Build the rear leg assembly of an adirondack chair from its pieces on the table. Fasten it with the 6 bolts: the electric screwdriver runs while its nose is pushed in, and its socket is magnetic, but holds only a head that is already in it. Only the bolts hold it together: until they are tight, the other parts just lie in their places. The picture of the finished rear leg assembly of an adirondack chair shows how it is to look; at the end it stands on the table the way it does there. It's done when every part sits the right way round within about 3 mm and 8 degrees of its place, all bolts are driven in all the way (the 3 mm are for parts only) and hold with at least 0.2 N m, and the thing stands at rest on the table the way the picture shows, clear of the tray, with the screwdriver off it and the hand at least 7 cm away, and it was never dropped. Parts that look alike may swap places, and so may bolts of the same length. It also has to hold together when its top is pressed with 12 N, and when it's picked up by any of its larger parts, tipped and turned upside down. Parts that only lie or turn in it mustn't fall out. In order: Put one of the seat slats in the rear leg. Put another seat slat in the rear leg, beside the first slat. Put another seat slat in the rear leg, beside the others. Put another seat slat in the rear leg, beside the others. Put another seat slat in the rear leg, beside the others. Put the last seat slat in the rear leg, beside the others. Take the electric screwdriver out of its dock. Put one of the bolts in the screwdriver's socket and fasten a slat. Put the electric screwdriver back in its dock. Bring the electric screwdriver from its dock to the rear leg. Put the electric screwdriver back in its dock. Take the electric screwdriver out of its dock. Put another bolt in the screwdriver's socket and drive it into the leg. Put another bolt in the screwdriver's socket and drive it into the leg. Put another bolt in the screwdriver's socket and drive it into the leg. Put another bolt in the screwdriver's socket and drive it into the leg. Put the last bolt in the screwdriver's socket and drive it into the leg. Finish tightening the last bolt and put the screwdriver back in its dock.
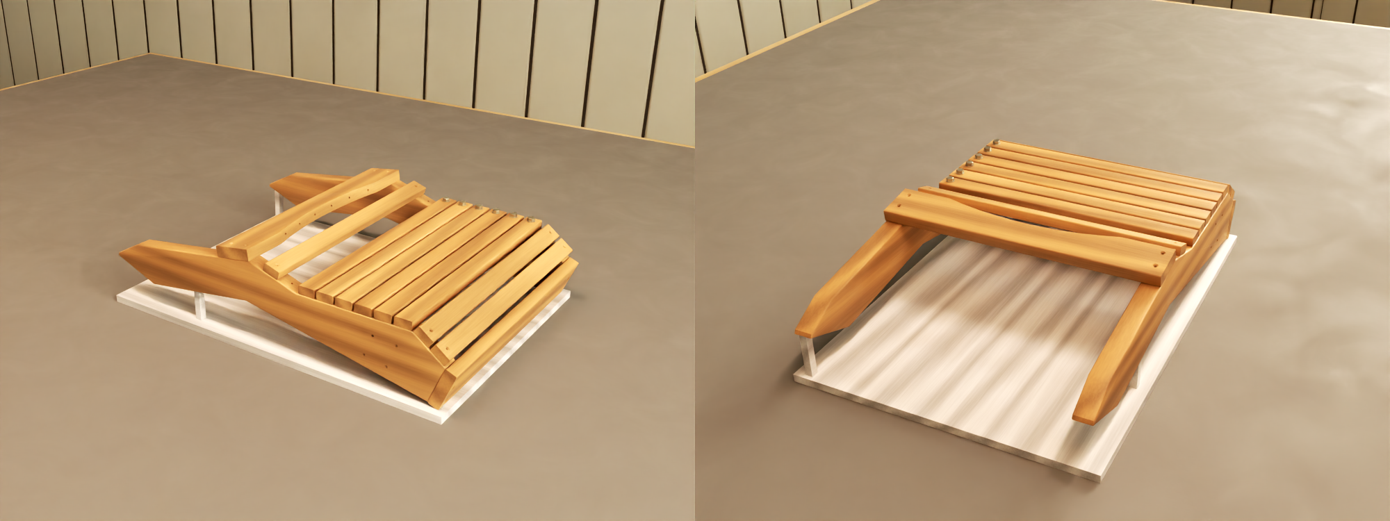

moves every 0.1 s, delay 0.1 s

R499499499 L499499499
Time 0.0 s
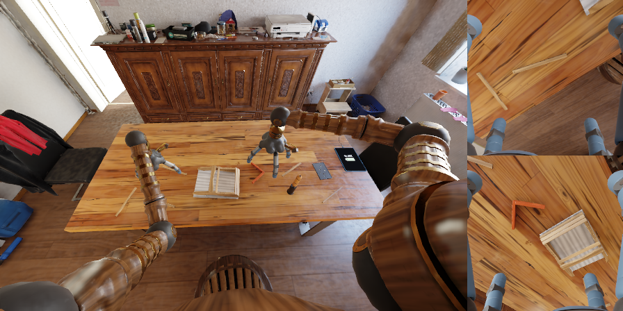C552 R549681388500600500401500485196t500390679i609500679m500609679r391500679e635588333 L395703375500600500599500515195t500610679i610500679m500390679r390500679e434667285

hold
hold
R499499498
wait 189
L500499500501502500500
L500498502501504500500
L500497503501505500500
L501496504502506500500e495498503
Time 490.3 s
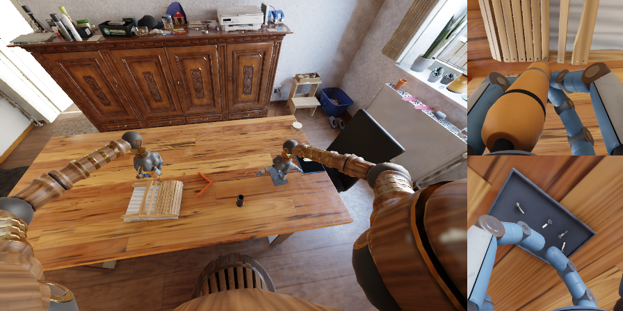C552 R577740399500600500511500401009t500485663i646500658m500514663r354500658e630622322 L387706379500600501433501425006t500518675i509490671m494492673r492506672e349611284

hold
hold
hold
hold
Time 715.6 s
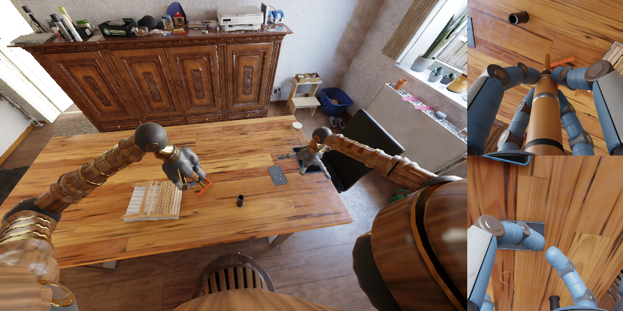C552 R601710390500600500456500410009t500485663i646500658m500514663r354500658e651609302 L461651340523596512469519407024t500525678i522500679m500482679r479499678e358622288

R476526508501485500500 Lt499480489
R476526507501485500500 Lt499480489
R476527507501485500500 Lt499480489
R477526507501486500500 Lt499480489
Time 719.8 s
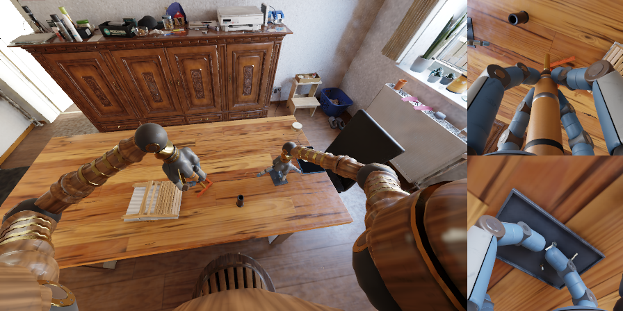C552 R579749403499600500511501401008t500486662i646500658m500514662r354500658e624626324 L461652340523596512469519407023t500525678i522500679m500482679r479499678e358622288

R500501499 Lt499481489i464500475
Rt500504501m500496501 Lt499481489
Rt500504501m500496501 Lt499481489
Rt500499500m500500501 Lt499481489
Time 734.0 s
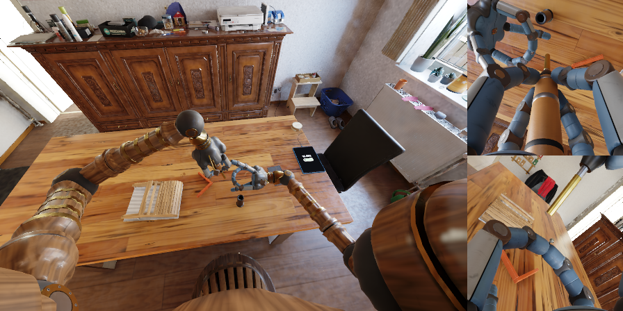C552 R498686360400499499499504600000t500493662i631500668m500507662r369500668e610666267 L486652355523597512464520409024t500525678i522499679m500482680r479499678e377618313

L511498505t497482490
L506498503t497482490r532498478
L502498500500500500500t497482490
Lt497482490
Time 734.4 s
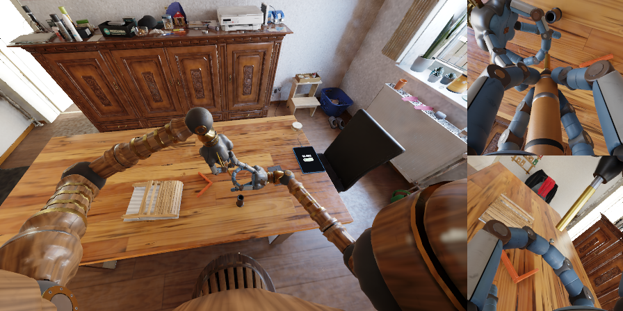C552 R498685360400499499499504600000t500493662i631500668m500507662r369500668e610666267 L491652358523597512464520409024t500525678i522500679m500482680r479499678e382617317

Lt497482490
Lt497482490
Lt497482490
Lt497482490
Lt497482490m500529482
Lt497482490
Lt497482490
Lt497482491r531498479
Lt497482491
Lt497482490
Lt497482490r532498478
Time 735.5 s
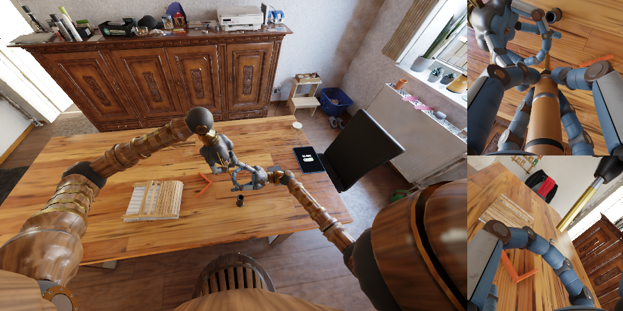C552 R498685360400499499499504600000t500493662i631500668m500507662r369500668e610666267 L491651358523597512464520409024t500525678i522500679m500482680r479499678e382617318

Lt497482490
Lt497482490i465500475r532498479
Lt497482490r531498479
Lt497482490
Lt497482490r532498478
Lt497482490
Lt497482490
Lt497482490r531498479
Lt497482490
Lt497482490r532498479
Lt497482490m499529482r532498478
Lt497482490
Lt497482490r531498479
R499497498500500499500 Lt497482490
R498494498501500498500 Lt497482490
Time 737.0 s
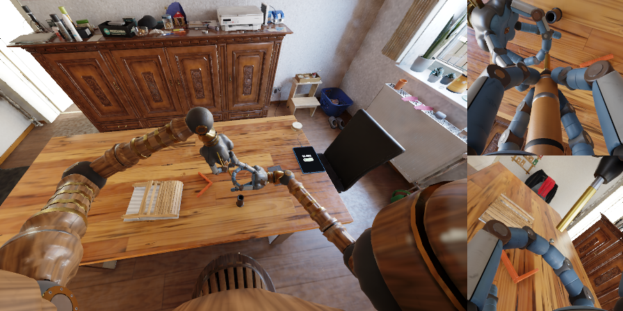C552 R498685360400499499499504600000t500493662i631500668m500507662r369500668e610666267 L491651358523597512464520409024t500525678i522499679m500482680r479499678e382617318

R498492498502500497500 Lt497482490
R498492498501500497500 Lt497482490
R497493498501500498500 Lt497482490
R498494499501500499500 Lt497482490
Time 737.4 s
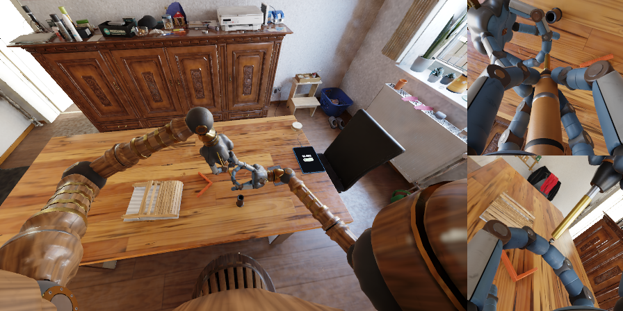C552 R497683359400503499499502600000t500493662i631500668m500507662r369500668e613664267 L491651358523597512464520409024t500525678i522499679m499482680r479499678e382617318

R498495499 Lt497482490
Lt497482490
R499497498 Lt497482490
R499496498 Lt497482490
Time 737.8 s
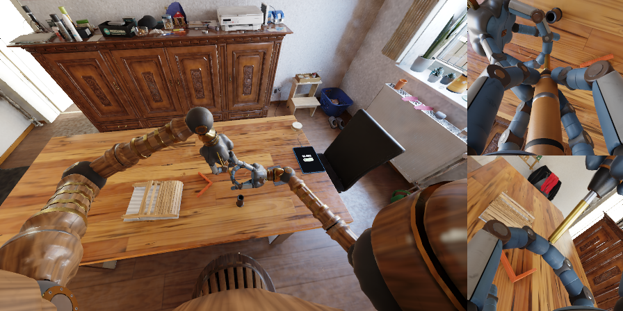C552 R497681359400504499499501600000t500493662i631500668m500507662r369500668e613664268 L491651358523597512464520409024t500525678i522499678m499482680r479499678e382617318

R499496498 Lt497482490
R499497498 Lt497482490
R500498499 Lt497482490
Lt497482490r531497480
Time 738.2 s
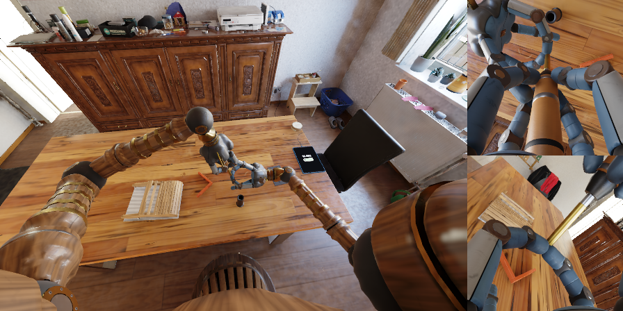C552 R497680359400504499499501600000t500493662i631500668m500508662r369500668e614664268 L491651358523597512464520409023t500525678i522499678m499482680r479499678e382617318

R500500499 Lt497482490
Lt497482490
R499498499 Lt497482490r531498479
R499496499 Lt497482490
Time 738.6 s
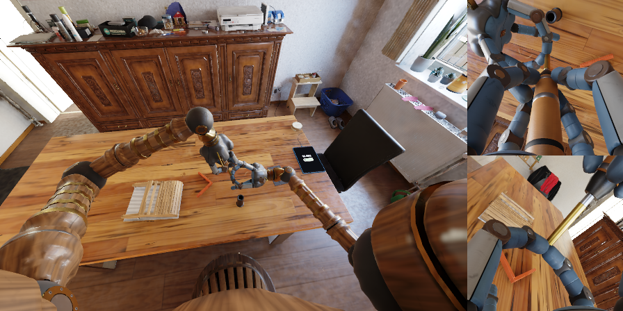C552 R497680359400504499499501600000t500493662i631500668m500508662r369500668e614664268 L491651358523597512464520409024t500525678i522499678m499482680r479499678e382617318

R499496498 Lt497482490
Re502497504 Lt497482490
R499500499 Lt497482490m500528482r531497480
R500503499500498500500 Lt497482490
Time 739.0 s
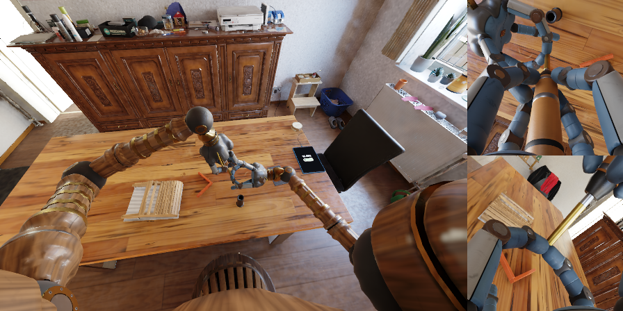C552 R497680359400504499499501600000t500493662i631500668m500508662r369500668e614663268 L491651358523597512464520409023t500525678i522499678m499482680r479499678e382617318

R500502500500492500500e492502520 Lt497482490
R500500501500486500500e483504529 Lt497482490r531498479
R499498500500490500500 Lt497482490
R498496499 Lt497482490
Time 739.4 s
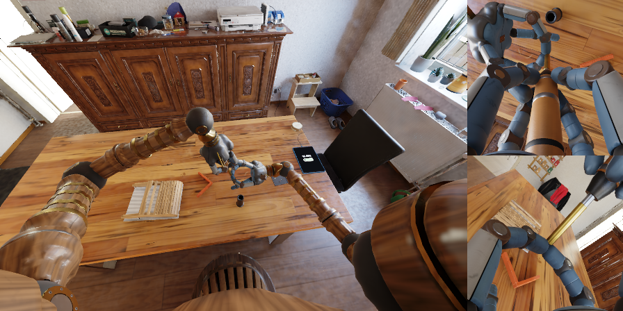C552 R497681359401503485485501599000t500492662i631500668m500508662r369500668e611664275 L491652358523597512464520409024t500525678i522499678m500482680r479499678e382617318

R499495498 Lt497482490
R499497497500500500500 Lt497482490
R500500498 Lt497482490
R500503499500499500500e503497509 Lt497482490
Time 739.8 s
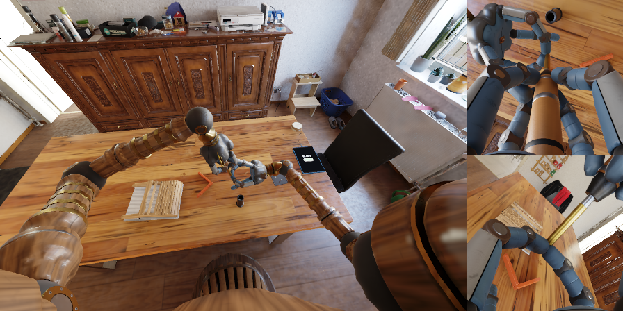C552 R497680359401504484484502599000t500492662i631500668m500508662r369500668e610664276 L491651358523597512464520409023t500525678i522499678m500482680r479499678e382617318

R500503501500493500500 Lt497482490
R499501501499486500500 Lt497482490
R498498500499489500500 Lt497482490
R498495499500496500500 Lt497482490
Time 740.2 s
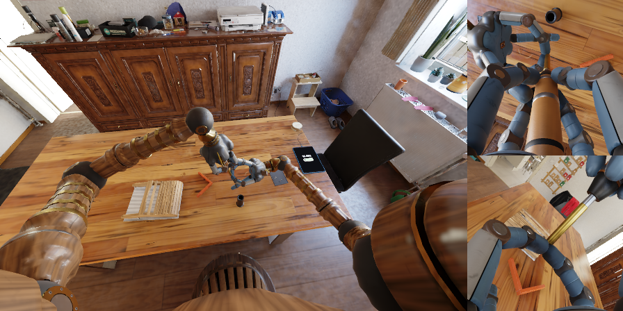C552 R497681359404503471471503596000t500492662i631500668m500508662r369500668e610660287 L491652358523597512464520409023t500525678i522499678m500482680r479499678e382617317

R499495498 Lt497482490
R499496497 Lt497482490r531497480
R499499498 Lt497482490
R500502500500499500500 Lt497482490
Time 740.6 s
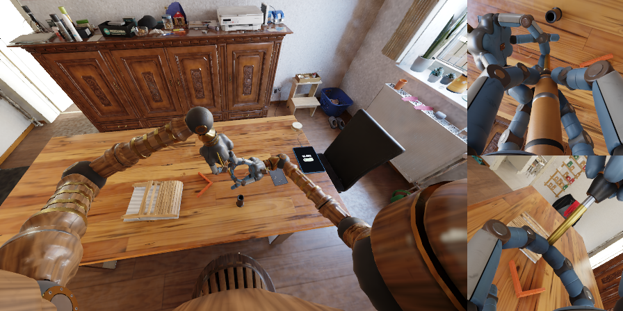C552 R497680359405503470470502595000t500492662i631500668m500508662r369500668e610660288 L491651358523597512464520409023t500525678i522499678m500482680r479499678e382616318

R500503501500493500500 Lt497482490
R499501501500487500500 Lt497482490r531498479
R498498501500489500500 Lt497482490
R498495499500495500500 Lt497482489
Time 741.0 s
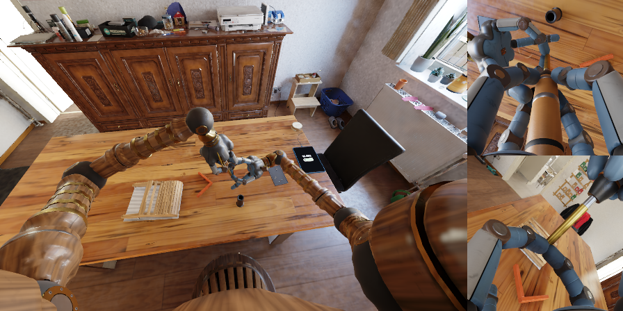C552 R497681359409503458458502591000t500492662i631500668m500508662r369500668e609658296 L491652358523597512464520409024t500525678i522499678m500482680r479499678e382617318

R499495497e502495507 Lt497482490r531498480
R499496497 Lt497482490r530498480
R500499498m501498499 Lt497482490
R500503499 Lt497482490
